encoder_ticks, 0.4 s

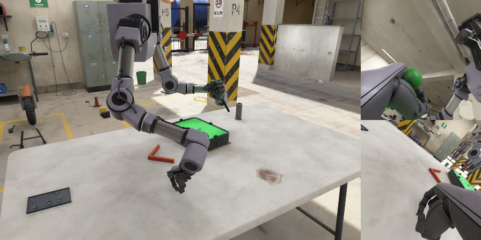R joints -6 46 75 77 -98 -130, 248 -512 22, 0 1 -100, -45 89 1, 0, tips 16 41 108, 21 51 109, 5 44 66, -12 42 58, -27 39 53. L joints 13 -1 77 127 -105 -27, 361 18 305, -73 -66 18, -54 39 -75, 0, tips 15 -23 124, 19 -30 116, 5 -44 77, -11 -39 75, -27 -37 73. Torso joints 531. Base. Camera 319 -1346 641, -7 93 -37, 100 7 -1
1982,2569,2900,2921,935,567,0,16,41,108,21,51,109,5,44,66,-12,42,58,-27,39,53,2192,2037,2925,3491,853,1745,0,15,-23,124,19,-30,116,5,-44,77,-11,-39,75,-27,-37,73,531,0,0,2048

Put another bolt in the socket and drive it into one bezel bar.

1997,2571,2930,2955,905,665,0,17,43,107,21,47,107,5,44,66,-11,41,59,-27,39,54,2196,2035,2923,3486,851,1741,0,18,-39,120,18,-13,101,5,-43,74,-11,-41,66,-27,-37,59,531,0,0,2048
